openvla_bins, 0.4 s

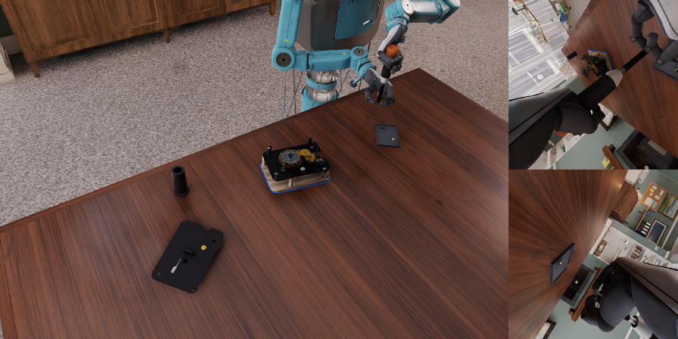R 433 -226 1396, -30 82 -48, 95 21 -24, 6, tips 17 32 107, 18 62 108, 7 43 74. L 459 -314 1238, 39 82 -42, 91 -40 6, 0, tips 37 -65 102, 19 -34 73, 6 -34 72. Base. Camera 1698, 0 -70 -72

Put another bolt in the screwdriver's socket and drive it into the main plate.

133 115 135 131 131 127 16 128 128 128 128 128 128 128 128 128 139 129 122 128 128 128 0 127 127 127 128 128 128 128 128 128 128 128 128
